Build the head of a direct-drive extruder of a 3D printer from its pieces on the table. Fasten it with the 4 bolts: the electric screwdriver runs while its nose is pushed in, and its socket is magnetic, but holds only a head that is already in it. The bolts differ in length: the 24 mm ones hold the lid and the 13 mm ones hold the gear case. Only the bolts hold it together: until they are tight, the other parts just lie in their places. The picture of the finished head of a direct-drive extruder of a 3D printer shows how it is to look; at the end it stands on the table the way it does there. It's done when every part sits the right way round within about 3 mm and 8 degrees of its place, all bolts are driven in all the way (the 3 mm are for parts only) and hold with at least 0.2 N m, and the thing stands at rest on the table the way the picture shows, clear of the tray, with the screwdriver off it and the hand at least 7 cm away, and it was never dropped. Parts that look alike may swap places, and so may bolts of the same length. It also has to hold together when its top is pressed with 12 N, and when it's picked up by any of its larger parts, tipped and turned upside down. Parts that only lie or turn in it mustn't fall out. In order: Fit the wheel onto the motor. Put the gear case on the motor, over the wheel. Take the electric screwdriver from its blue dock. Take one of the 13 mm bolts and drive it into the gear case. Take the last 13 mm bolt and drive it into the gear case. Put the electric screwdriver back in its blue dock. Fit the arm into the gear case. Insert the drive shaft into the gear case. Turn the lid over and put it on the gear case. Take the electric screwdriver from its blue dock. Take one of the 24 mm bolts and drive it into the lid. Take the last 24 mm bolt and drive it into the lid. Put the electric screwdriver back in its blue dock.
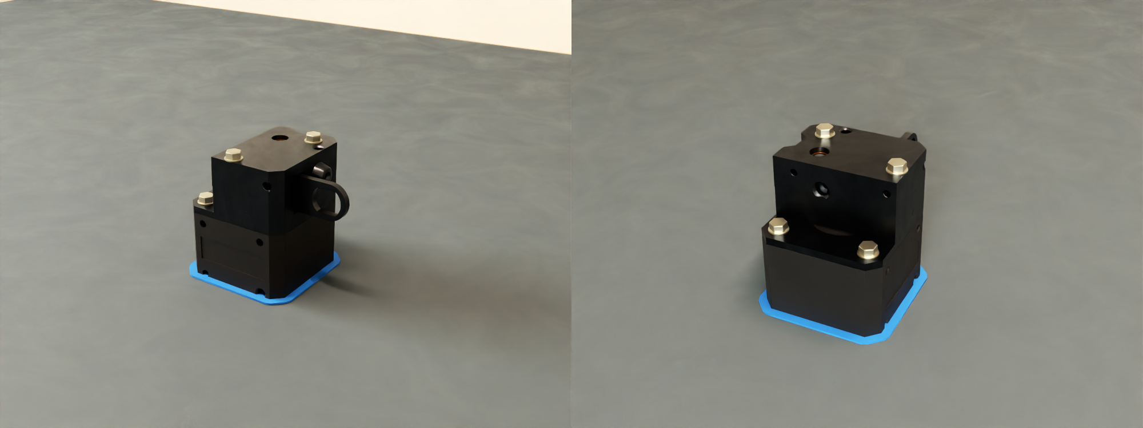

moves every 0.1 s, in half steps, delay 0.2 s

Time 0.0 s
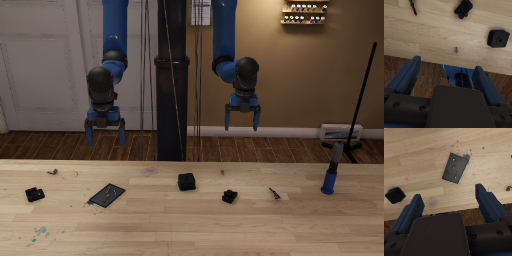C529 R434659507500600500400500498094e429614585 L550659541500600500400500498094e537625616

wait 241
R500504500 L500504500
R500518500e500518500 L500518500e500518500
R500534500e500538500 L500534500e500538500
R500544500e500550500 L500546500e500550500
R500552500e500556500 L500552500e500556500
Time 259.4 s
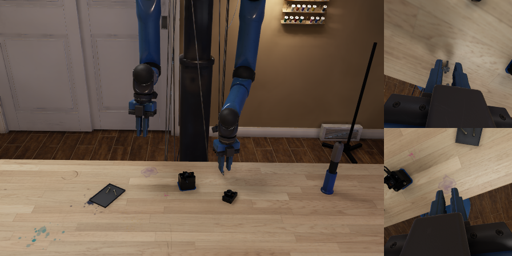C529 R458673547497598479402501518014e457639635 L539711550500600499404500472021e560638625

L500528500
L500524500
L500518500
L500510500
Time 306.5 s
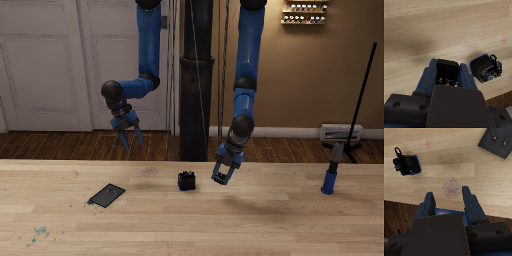C529 R453685545541589478409538483056e455650632 L530699517466594492409470529039e559641599

R542494495487474462500 L450460527523474553500
R542494495487476460508 L452462527527476550500
R542494495487480458500 L452468527531480549500
R542494495489482457505 L452476529536482546500
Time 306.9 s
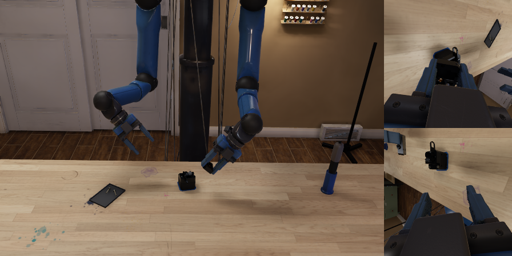C529 R462684544569570483430560461071e453650628 L518690523434575494425434504039e562644605

R540494495489482457500 L454486530542484543500
R536492498488486455500 L456492530544488541500
R534490496490488455500 L460492527545490539500
R534492496492490455500 L460492527547490537500
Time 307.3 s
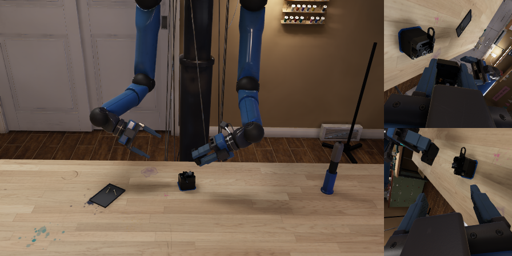C529 R471682543590542489459574447078e451649623 L508686529413548501453416473039e563644607

R534492496494494454500 L460492527549490534500
R536492496495498460505 L462492527548492532500
R542494497496498476500 L466492524546494531500
R542498497498500488500 L473494519541494525500
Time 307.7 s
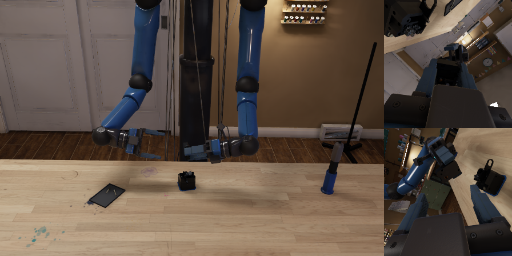C529 R478681542600507493490580441078e448647616 L499684535402521507479422440039e562644605

R534500498 L480496516529496517500
R522500500500500500505 L488498510516498509500
R510500500500500500497 L495498505507500505500
R502500500500500500500
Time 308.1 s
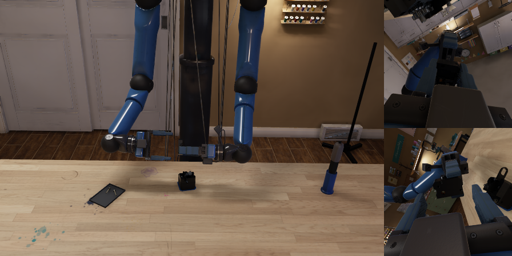C529 R487680541600499494497580440083e450647614 L493683539400502506494439421039e560643604

hold
hold
hold
hold
hold
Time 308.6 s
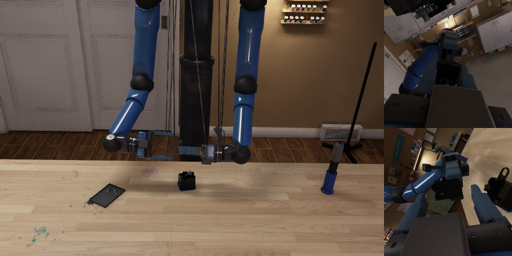C529 R487680541600499494497580440080e450647614 L493683539400500506495440420039e560643603

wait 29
R502498502500500500494
R512498500500500502500
R524498498500502502492
R528498499
R526498500 L500500500
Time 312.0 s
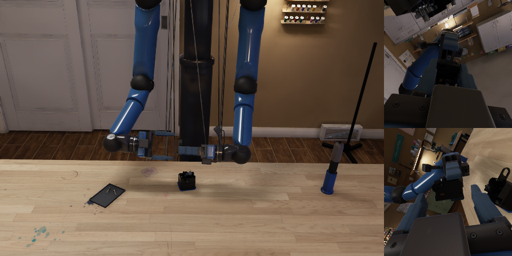C529 R488680541600499494497580440076e451647615 L493683539400500506495440420039e560643603

R522500500
R516500499
R508500501500500502500
hold
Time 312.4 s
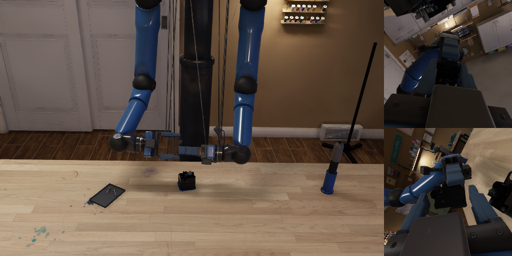C529 R494680541600500493496580440072e452648617 L493683539400500506495440420039e560643603

hold
R500500500500500500460
R500500500500500500460
R500498500500500500460
hold
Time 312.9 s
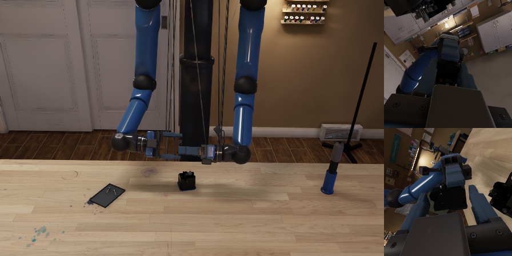C529 R495680541600501493495580440072e453648617 L493683539400500506495440420039e560643603

R500500500500500500460
R500500500500500500490
R500498500500500500490
R500498500500500500490
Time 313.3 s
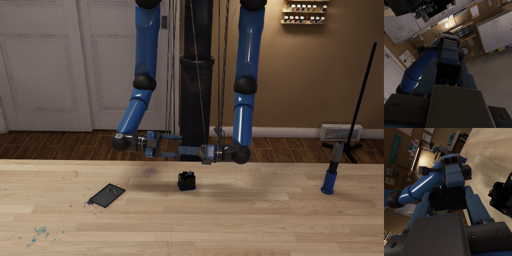C529 R495680541600501493495580440057e453648617 L493683539400500506495440420039e560643603

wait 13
L500500500500500500515
L500500500500500500509
hold
hold
hold
hold
hold
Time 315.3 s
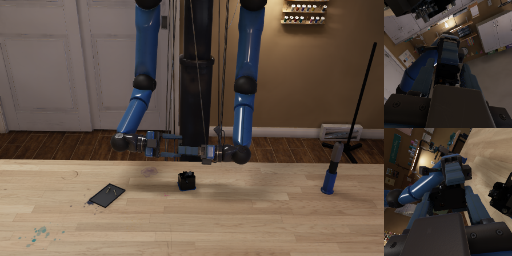C529 R495680541600501493495580441057e453648617 L493683539400500506495440420048e560643603

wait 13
R494500501 L510498500
R488500500 L524500498
R488502500501498506500 L542500497498500498500
R494506499505494515500 L558500496495500497500
R504510497509490529500 L562502504483502487500
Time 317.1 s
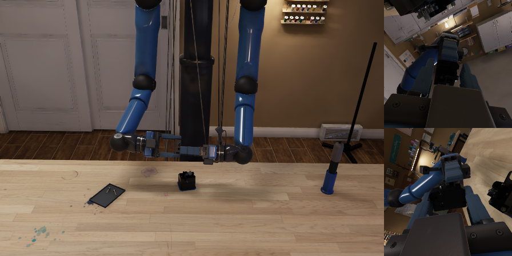C529 R494680541600501493495580441057e452648617 L495683539400500506495440420048e561643603

R511516496513488540500 L559502510467504473500
R513518494514488546500 L557504514459506464500
R511518494513490551500 L555504515457506461500
R509520492513492553500 L555504511460504458500
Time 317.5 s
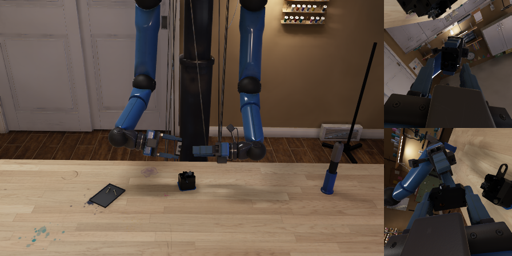C529 R494683540598521500482582445057e453648615 L508684539401512507487431429048e565645609

R508520488513496553500 L556502509462504456500
R508518486511502553500 L558502508466504453500
R510516488509506553500 L562504508467504451500
R510516488507508554500 L566504509471504448500
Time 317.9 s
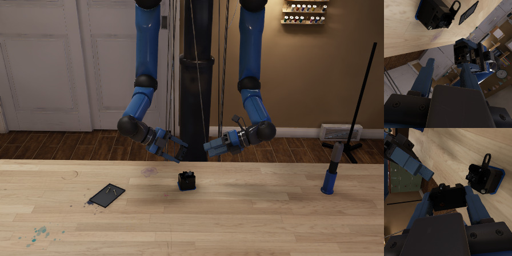C529 R497687538582557510454574451057e455647612 L521685542411545501460421453048e566648620

R508516486505510552500 L571502510475502448500
R508514486503514552500 L573500512479502447500
R509512484499518553500 L575498511482502444500
R509510484497520551500 L579498513486502444500
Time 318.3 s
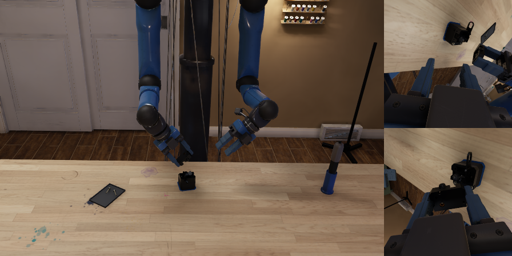C529 R499691535553584510425552458057e460646609 L536685544435575489430435471048e566650629

R507512484496520549500 L584496514490502443500
R506516487495518543500 L582496514494500444500
R505520491494514534500 L574498516497500448500
R503524493495508519500 L557498512499500458500
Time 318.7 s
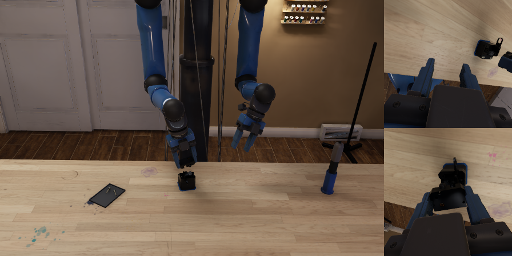C529 R501694532517599503406517471057e467644606 L554684547472594480408467478048e565650635

R500526498499504508500 L540498509501498471500
R498518500 L521500504501500484500
hold
hold
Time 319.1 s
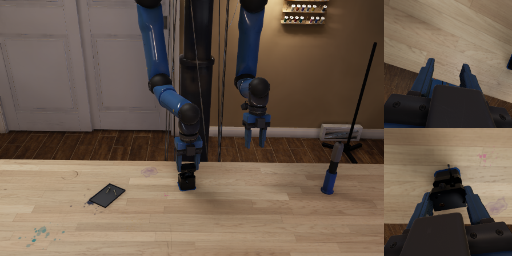C529 R502699531500600499403500478057e470643604 L567684550502598479403497477048e565650638

R500500502
hold
hold
hold
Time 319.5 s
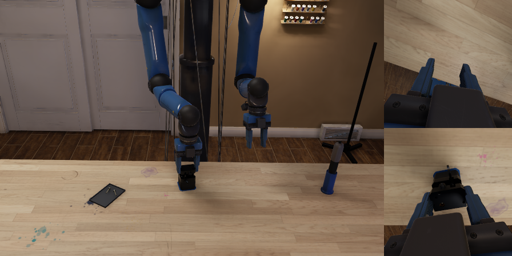C529 R501700531500600500403500478057e470643604 L568684550505598479403500477048e564650638

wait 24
R500502498
R500506498
R500508500
R500508500
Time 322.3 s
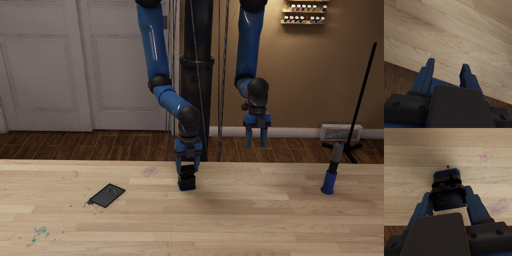C529 R501701530500600500403500478057e470643604 L568684550505598479403500477048e564650638

R500508500
R500508500
R502508500
R502506500
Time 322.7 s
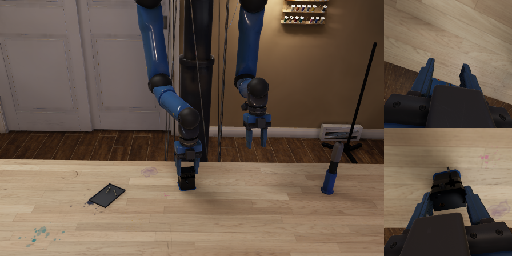C529 R501703530500600500403500478057e470643604 L568684550505598479403500477048e564650638

R500504500
hold
R500502502
hold
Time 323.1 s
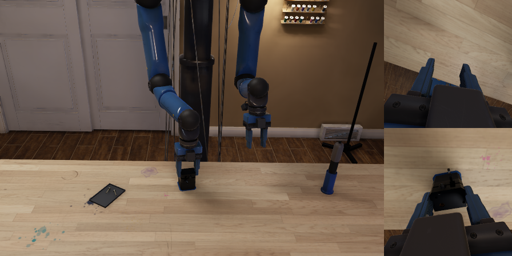C529 R502704530500600500403500478057e471643604 L568684550505598479403500477048e564650638

R500502500
hold
R500502500
R500502500
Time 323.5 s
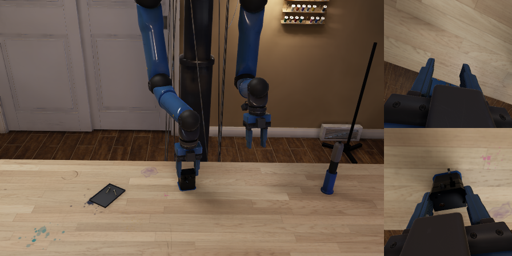C529 R502705530500600500403500478057e471643604 L568684550505598479403500477048e564650638

R500502500
hold
R500502500
hold
R500504500
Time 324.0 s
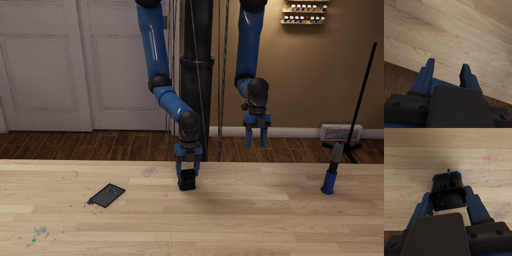C529 R502705530500600499403500478057e471643604 L568684550505598479403500477048e564650638

hold
R500500500
hold
hold
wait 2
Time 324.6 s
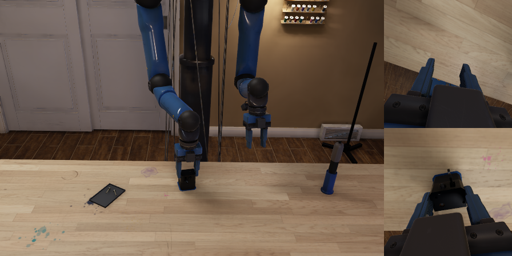C529 R502705530500600499403500478057e471643604 L568684550505598479403500477048e564650638

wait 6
R500500498500500500514
R500500498500500500511
hold
hold
R500500500
hold
hold
